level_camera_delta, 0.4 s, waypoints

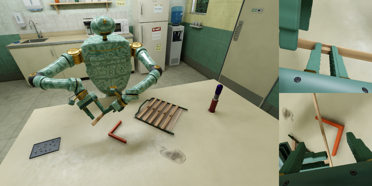R -262 525 582, 55 77 -32, -82 58 -1, 78. L -226 546 625, -81 58 0, 19 26 95, 17. Base. Camera 692, -2 55 83, 100 3 0

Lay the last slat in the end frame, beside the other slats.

R431493491505493513532 L539502506499502491495 B500500500
